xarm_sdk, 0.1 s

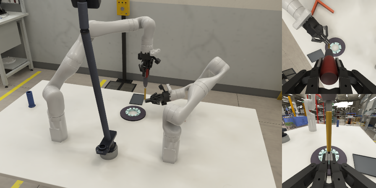R 453 -121 102, -34 92 -19, 94 35 0, 2. L 442 -101 309, 1 0 -100, -93 36 -1, 34. Camera -1001 -411 991, 85 20 -49, 24 -97 2
right.set_servo_cartesian([452.7, -121.2, 101.9, 179.4, -79.1, 110.8])
right.set_gripper_position(18)
left.set_servo_cartesian([442.3, -100.7, 309.4, -179.7, 0.4, -110.8])
left.set_gripper_position(340)

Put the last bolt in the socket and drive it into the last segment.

right.set_servo_cartesian([452.6, -121.2, 100.9, 179.4, -79.1, 110.7])
right.set_gripper_position(118)
left.set_servo_cartesian([441.9, -100.5, 310.5, -180.0, 0.4, -110.9])
left.set_gripper_position(241)
